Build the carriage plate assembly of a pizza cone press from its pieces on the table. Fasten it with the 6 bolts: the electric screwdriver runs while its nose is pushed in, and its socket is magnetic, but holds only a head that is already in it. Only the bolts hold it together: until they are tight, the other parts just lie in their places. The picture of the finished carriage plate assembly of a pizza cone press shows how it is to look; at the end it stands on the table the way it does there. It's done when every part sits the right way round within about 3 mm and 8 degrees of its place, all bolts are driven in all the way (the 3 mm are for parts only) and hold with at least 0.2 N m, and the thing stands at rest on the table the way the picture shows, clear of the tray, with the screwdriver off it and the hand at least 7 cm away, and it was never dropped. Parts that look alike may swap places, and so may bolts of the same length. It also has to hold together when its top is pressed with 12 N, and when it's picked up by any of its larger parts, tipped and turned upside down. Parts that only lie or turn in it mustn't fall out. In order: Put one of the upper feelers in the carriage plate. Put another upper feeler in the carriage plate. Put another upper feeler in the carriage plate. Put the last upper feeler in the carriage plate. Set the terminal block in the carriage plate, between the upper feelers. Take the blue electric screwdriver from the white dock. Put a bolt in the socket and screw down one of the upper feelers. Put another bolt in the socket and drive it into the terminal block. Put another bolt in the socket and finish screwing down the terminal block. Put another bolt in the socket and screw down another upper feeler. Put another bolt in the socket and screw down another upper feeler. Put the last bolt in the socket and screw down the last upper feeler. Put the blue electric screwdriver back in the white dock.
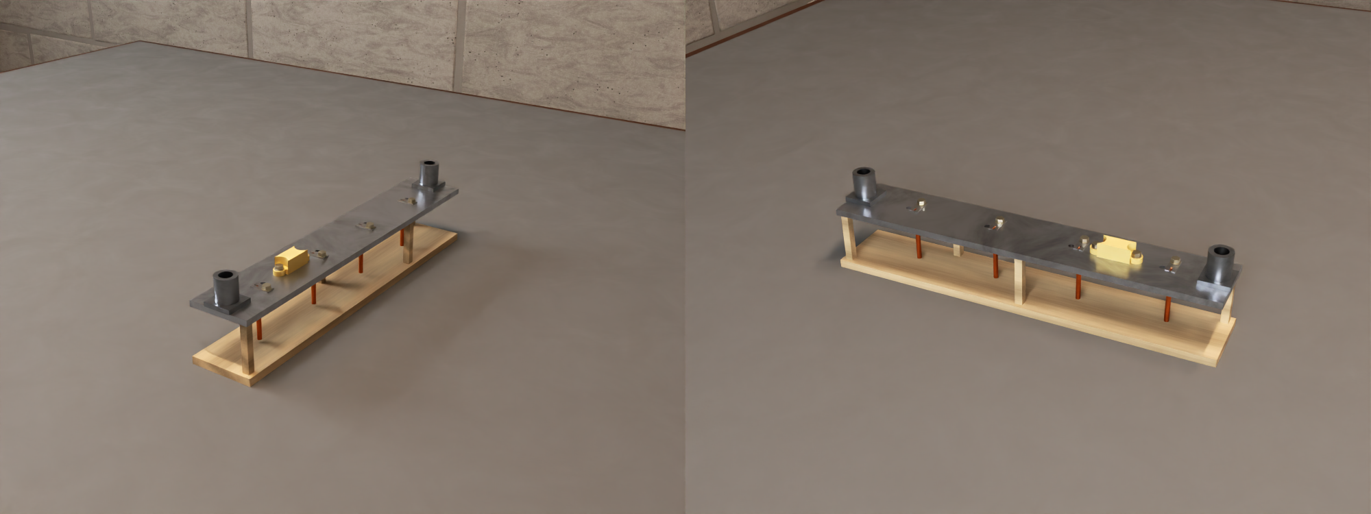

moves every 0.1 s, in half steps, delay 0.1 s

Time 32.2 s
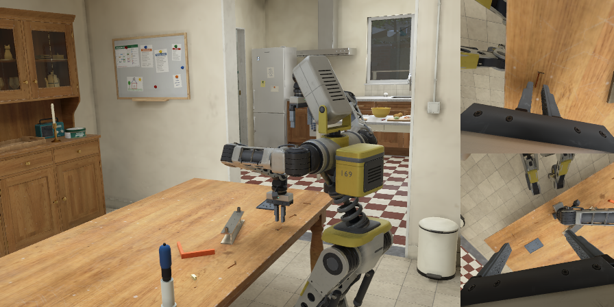C511 R579566737500600500427500432110e636545767 L551671720500600499417501555018e501586678

hold
L500500500
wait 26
L500506500
L500516500
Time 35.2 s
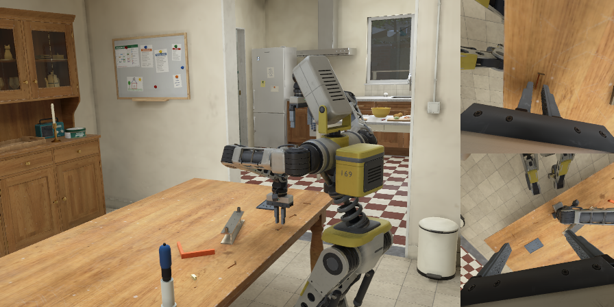C511 R579566737500600500427500432110e636545767 L551673720500600500417500555018e501586678

L500526500
L500532500
L498526499
L500516500
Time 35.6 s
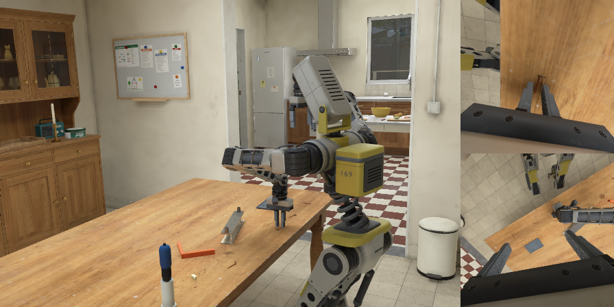C511 R579566737500600500427500432110e636545767 L551678720500600499417500555018e502589678

L500506500
L500502500500500500482
hold
hold
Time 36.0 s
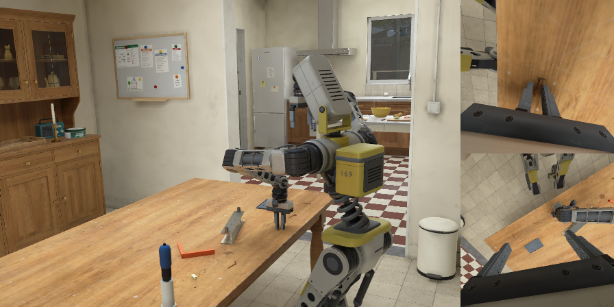C511 R579566737500600500427500432110e636545767 L551680720500600500417501556011e502591678

hold
hold
hold
hold
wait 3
